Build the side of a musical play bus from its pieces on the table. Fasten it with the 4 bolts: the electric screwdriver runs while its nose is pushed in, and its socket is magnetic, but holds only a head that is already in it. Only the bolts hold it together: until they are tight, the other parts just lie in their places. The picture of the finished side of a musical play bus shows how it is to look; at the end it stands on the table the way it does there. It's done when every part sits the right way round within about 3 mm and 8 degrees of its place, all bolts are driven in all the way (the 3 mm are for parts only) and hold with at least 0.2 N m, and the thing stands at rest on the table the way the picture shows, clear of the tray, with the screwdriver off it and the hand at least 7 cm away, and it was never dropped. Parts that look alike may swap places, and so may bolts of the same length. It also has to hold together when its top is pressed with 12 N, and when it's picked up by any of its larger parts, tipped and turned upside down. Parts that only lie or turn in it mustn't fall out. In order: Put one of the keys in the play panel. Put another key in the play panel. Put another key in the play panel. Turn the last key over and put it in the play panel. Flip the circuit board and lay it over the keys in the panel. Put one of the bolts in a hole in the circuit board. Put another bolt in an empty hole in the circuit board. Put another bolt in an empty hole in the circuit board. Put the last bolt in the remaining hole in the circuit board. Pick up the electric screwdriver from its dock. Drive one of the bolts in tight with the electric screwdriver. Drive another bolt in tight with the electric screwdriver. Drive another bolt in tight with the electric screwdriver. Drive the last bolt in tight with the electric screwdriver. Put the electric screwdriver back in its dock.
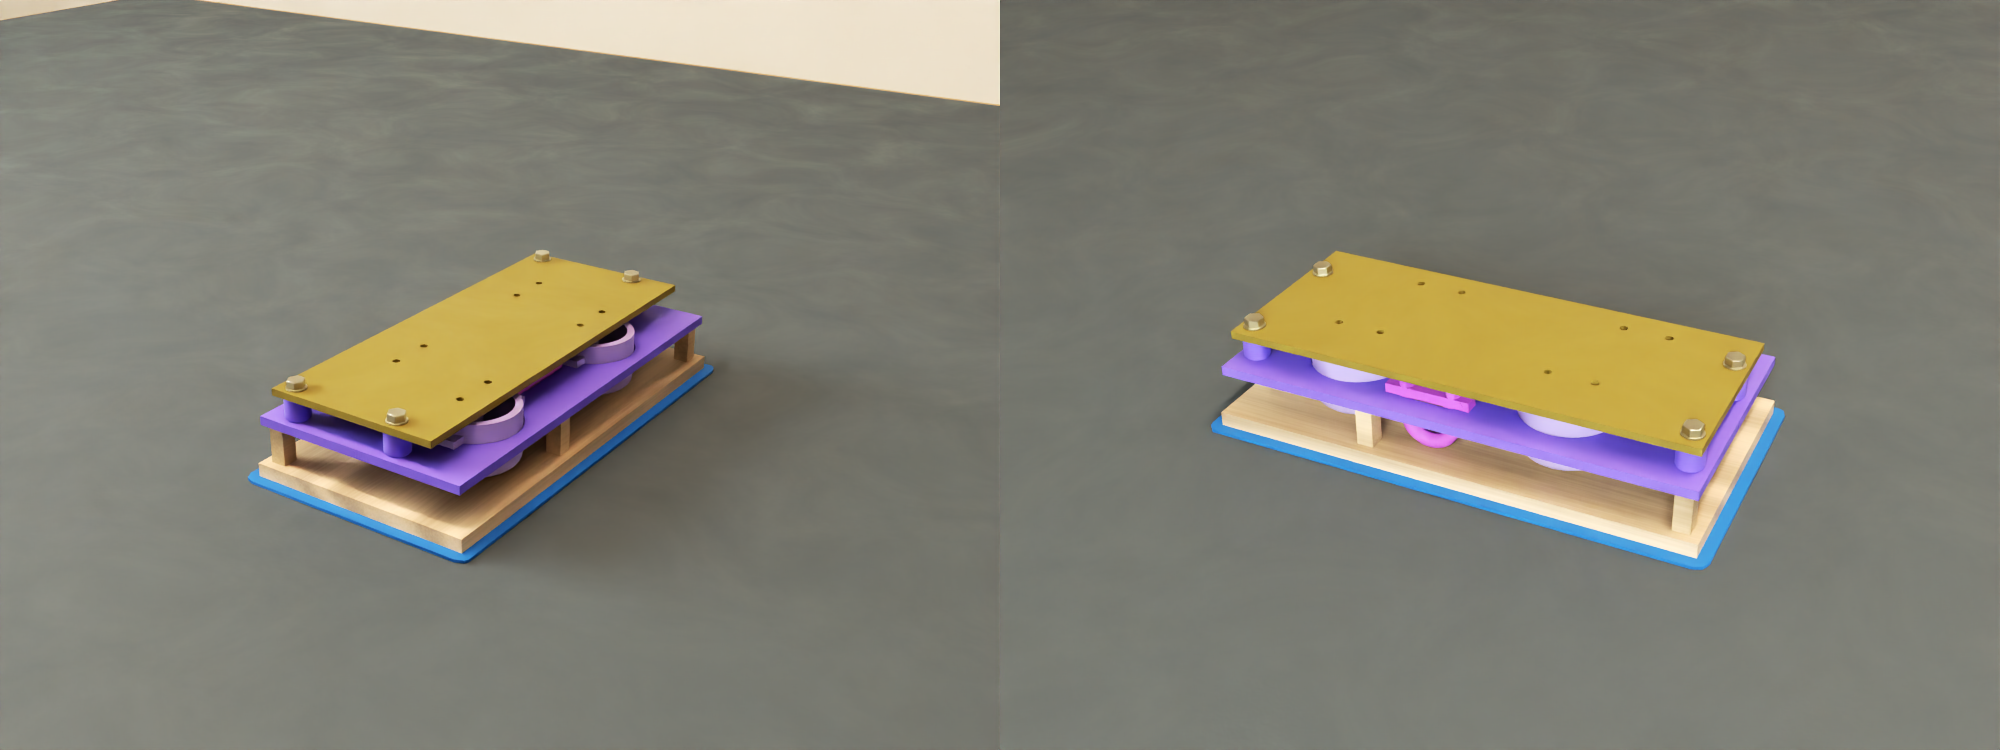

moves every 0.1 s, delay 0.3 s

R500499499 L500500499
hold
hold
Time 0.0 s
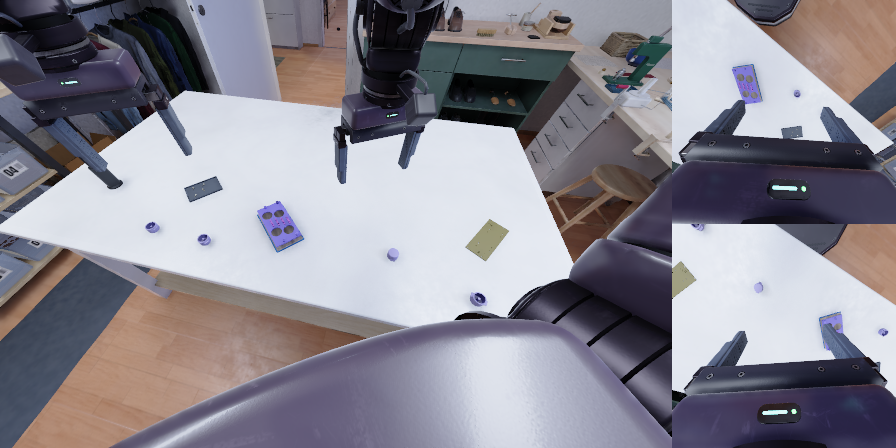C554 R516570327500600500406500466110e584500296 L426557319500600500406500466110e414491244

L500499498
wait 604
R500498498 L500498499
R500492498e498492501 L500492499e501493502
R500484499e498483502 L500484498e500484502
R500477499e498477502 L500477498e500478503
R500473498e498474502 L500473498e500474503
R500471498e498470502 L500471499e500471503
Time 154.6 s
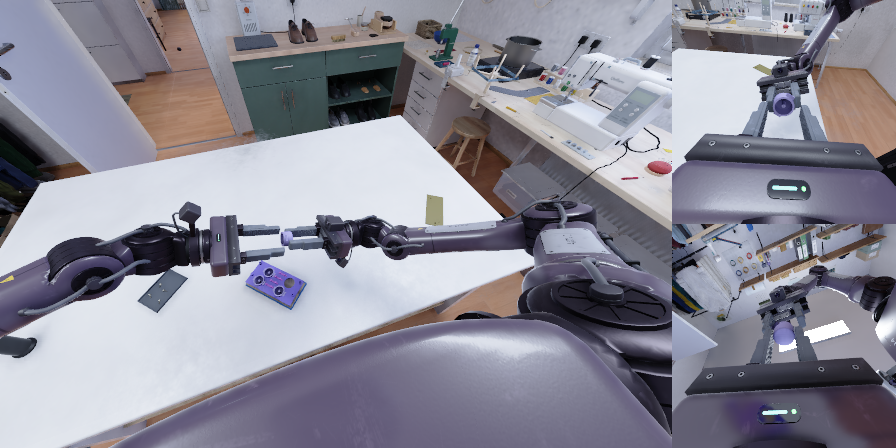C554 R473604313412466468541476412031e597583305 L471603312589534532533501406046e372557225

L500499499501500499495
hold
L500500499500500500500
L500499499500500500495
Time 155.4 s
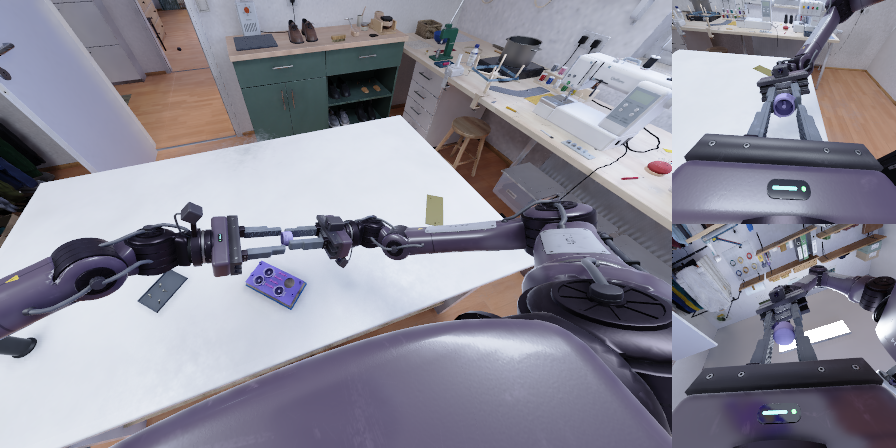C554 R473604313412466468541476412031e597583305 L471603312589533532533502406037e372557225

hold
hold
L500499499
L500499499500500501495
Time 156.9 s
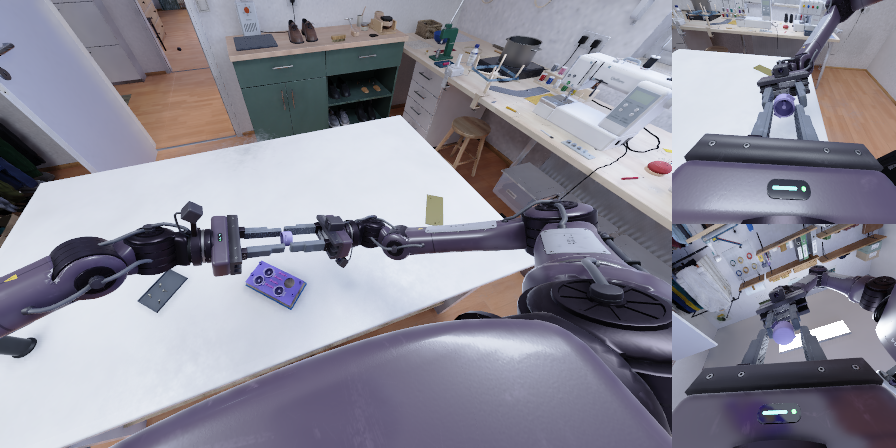C554 R473604313412466468541476412047e598583305 L471604312589533532533502406030e372557225

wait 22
R503501500 L497498498
R507502502 L494498496499499500500
R514505504501500499500 L493502496491495500500
R522508507503500497532 L494509497480490500500
R530512512508501494500 L495513499475486501500
R536516519513501490500 L497515500473485501500
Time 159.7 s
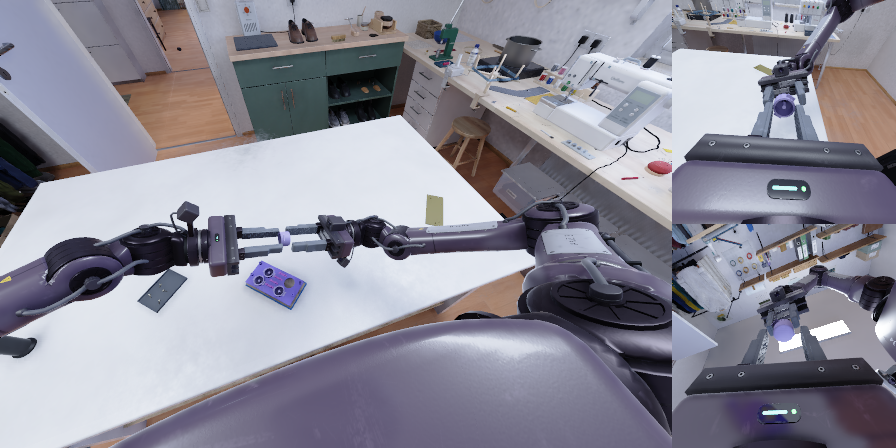C554 R475604313412466468541476412047e598583304 L470603312589534532534501406030e372556223

R540518521517501487500 L499516500473485501500
R541518522519501486500 L500518500473485501500e502497515
R542519522519500485500e513469494 L500517499473484501500
R543519521519499485500 L500516500474482501500
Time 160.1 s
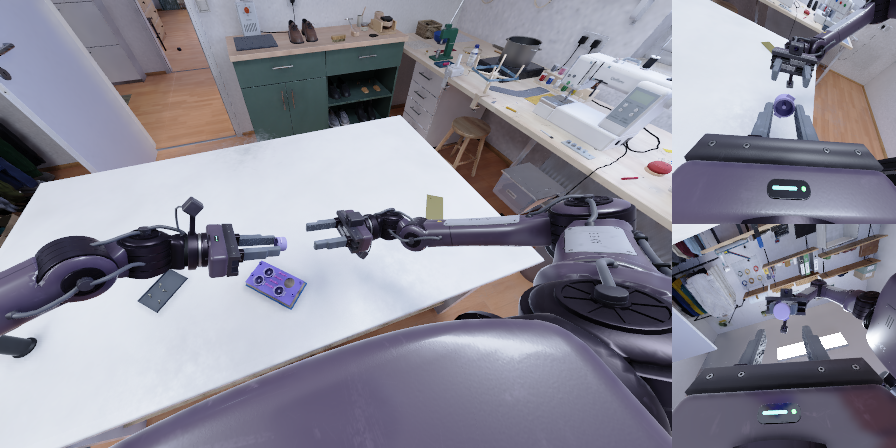C554 R487610320409478465538483409059e605575302 L467608311582546534551469419030e372556224

R543518522520498485500 L499517499475481501500
R542519522519497484500 L498517498476481501500
R542517523519496483500 L498516498477480501500
R542516523519495483500 L499517498477479502500
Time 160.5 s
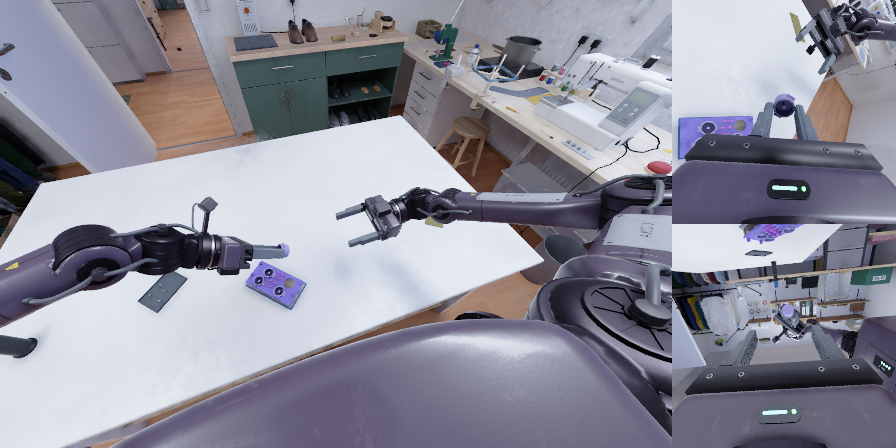C554 R506619330407509464536502407079e611562298 L467617312573560532567442453031e373555230

R543518524519494483500 L499517498478478502500
R544520525519493483500 L499517499479477503500
R543520525518491483500 L499517499480476503500
R542520525518490482500e487495515 L500517499481476503500
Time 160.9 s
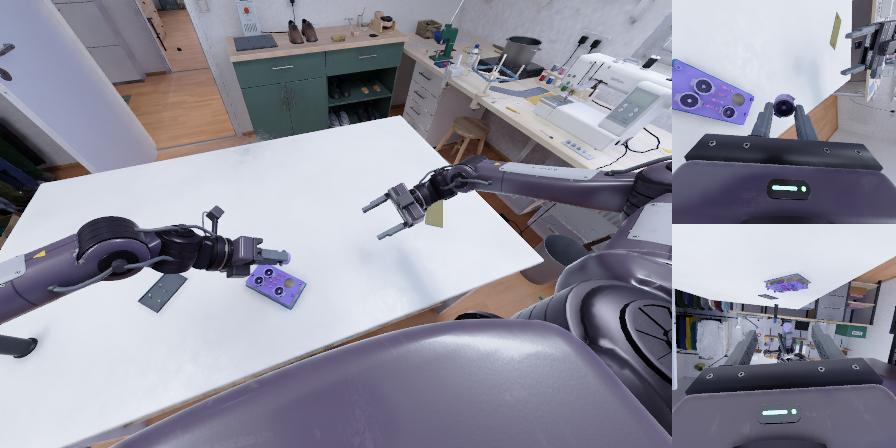C554 R525627341415541467543520412079e612554297 L467625311563572529575434499031e375556236

R543519525517490481500 L500517499482475503500
R545519525516489481500 L499517500483474503500
R545519525516488481500e485499515 L498516499484473503500
R544520524515487481500 L498516497485473504500
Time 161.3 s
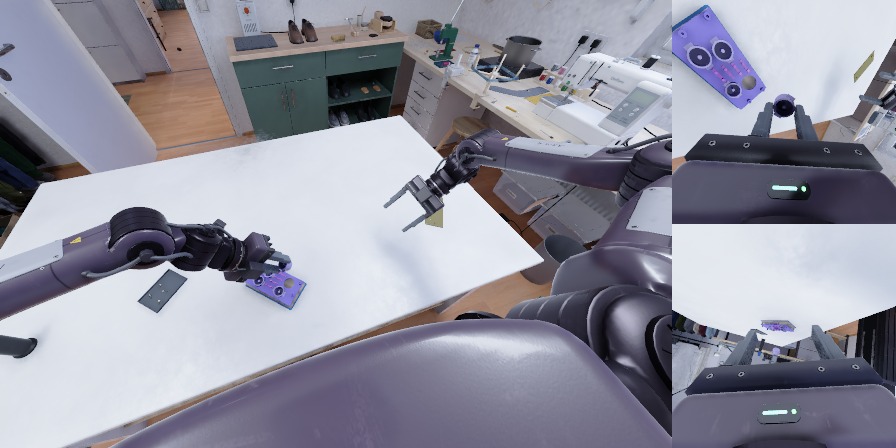C554 R545636353432569474560531426079e609550302 L467633311550583525569444546031e378558245

R544522523513487480500e486503514 L499517497486473504500
R543521524513487479500 L498518498487472505500
R542519525512486480500e486507513 L497518499487472505500e517507522
R541517525511486480500 L497519498487473505500
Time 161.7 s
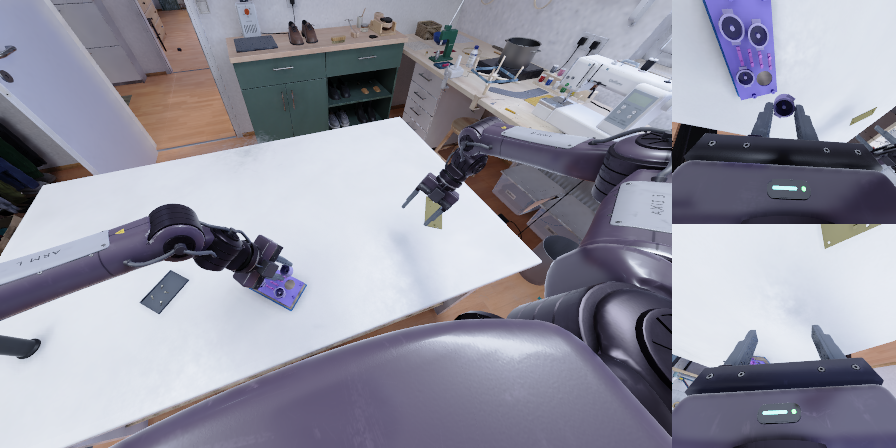C554 R565647364458589483579527445079e604552307 L466643311537591520545464582031e383561254

R534518520508489483500e486511511 L498520497490478504500
R523516515506493488500 L500518497493485503500e513510511
R511511508504496493500e491508507 L500512499496492501500
R503506503 L500506500
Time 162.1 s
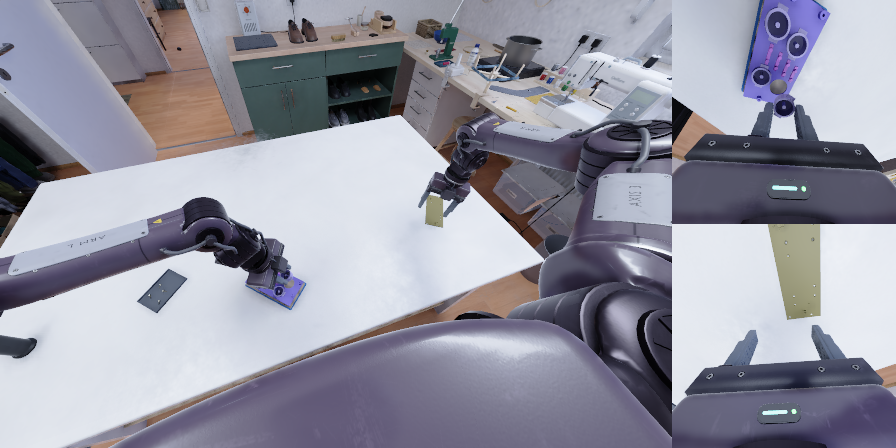C554 R585653375489599494594509467079e599551311 L465649311522597513507485599031e389563262

L499504498
hold
hold
hold
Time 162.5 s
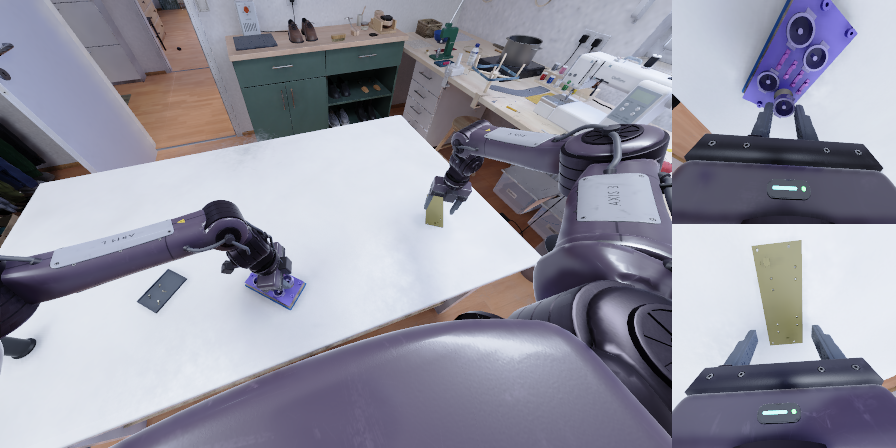C554 R592658379500600499596500474079e596554313 L465655311519598509493492599031e393566265

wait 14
L500500498
L500501498501500501500
L499503498
L498504498
